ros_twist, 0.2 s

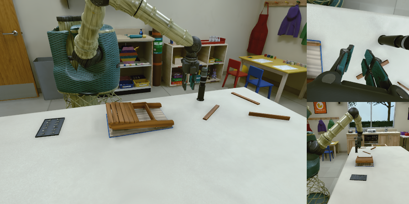R 748 -295 130, 0 12 -99, 95 32 4, 34. Base. Camera 762 -1312 517, -19 88 -45, 98 22 2

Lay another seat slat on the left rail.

twist: {linear: {x: 0.184, y: -0.117, z: -0.006}, angular: {x: -0.13, y: 0.10, z: -0.96}}
gripper: {position: 0.034}
cmd_vel: {linear: {x: 0.000, y: 0.000}, angular: {z: 0.00}}
